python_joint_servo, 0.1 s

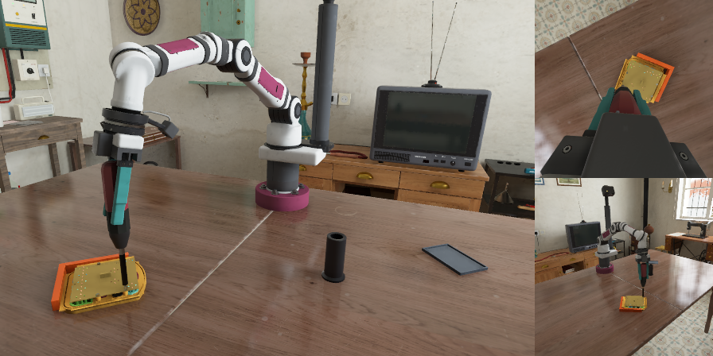R joints 8 56 45 -27 79 1, 590 -100 172, 19 -11 -98, -49 -87 0, 33. Camera 1018 343 416, -89 -34 -30, -37 93 2
arm.servo_j([0.136, 0.978, 0.781, -0.478, 1.379, 0.011])
arm.gripper.move(0.033)

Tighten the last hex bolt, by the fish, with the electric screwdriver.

arm.servo_j([0.134, 0.980, 0.785, -0.475, 1.374, 0.015])
arm.gripper.move(0.000)
